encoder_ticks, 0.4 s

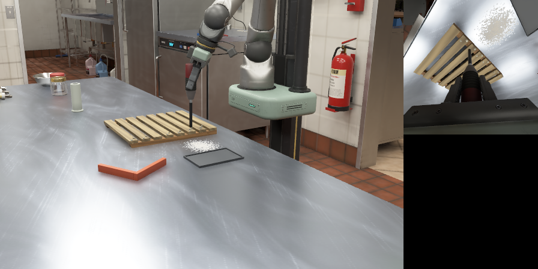R joints -69 28 -38 103 -4 48 76, 488 267 178, 28 -22 -93, 62 79 0, 35. Torso joints 447. Base. Camera 1147 1540 455, -46 -84 -30, -88 48 0
1267,2368,1616,3220,1999,2593,2913,35,447,0,0,2048

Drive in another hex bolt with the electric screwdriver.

1269,2372,1619,3224,2004,2585,2912,25,447,0,0,2048
